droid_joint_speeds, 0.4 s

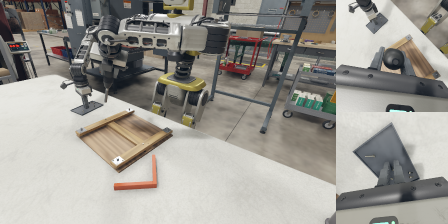R joints 65 65 -97 96 75 -62 48, 394 -354 15, 0 0 -100, -21 -98 0, 10. L joints 90 21 -88 76 127 -75 -92, 449 -32 282, -33 -57 -75, -66 71 -26, 36. Torso joints 434. Base. Camera 857 522 481, -73 -49 -48, -58 82 4

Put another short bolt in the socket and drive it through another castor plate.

[-0.01, -0.01, 0.00, -0.01, 0.00, 0.01, 0.00, 1.00, 0.00, 0.00, 0.00, 0.00, 0.00, 0.00, 0.00, 0.77, 0.000, 0.000, 0.000, 0.000]
